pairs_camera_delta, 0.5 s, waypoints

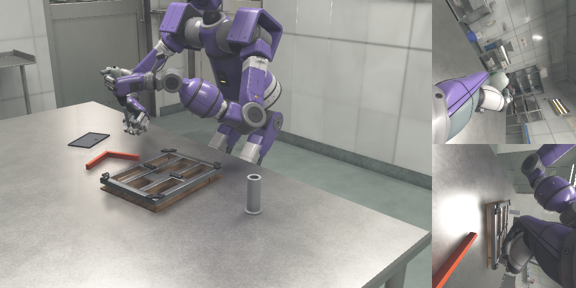R -291 -32 1608, -30 81 -51, 93 13 -35, 0, tips 18 40 106, 19 53 108, 6 44 70, -10 41 63. L -360 -224 1513, -84 -33 44, 55 -53 65, 0, tips 35 -65 102, 20 -39 66, 6 -38 66, -10 -35 60. Base. Camera 636, -1 -94 -35

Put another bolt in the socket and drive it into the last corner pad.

R: position x=+0 y=+0 z=+0 grip=+1 thumb thumb_x=+0 thumb_y=+0 thumb_z=-1 index index_x=+0 index_y=-1 index_z=-1 middle middle_x=+0 middle_y=+0 middle_z=+0 ring ring_x=+0 ring_y=+0 ring_z=+0 | L: position x=+0 y=+4 z=-1 rotation rx=+0.3 ry=-0.6 rz=-1.6 thumb thumb_x=+0 thumb_y=-1 thumb_z=-1 index index_x=+1 index_y=-8 index_z=-9 middle middle_x=-1 middle_y=-9 middle_z=-8 ring ring_x=-1 ring_y=-9 ring_z=-7
